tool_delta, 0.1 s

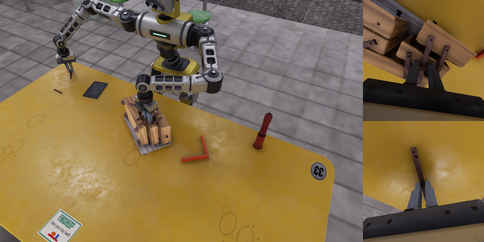R -730 977 1368, 1 100 -1, -96 0 -26, 9. L -157 859 825, 0 100 0, 70 0 -71, 20. Base. Camera 1008, 0 73 68, 100 0 0

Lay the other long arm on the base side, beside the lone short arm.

R521491477506506494491 L500499495500500500499 B500500500
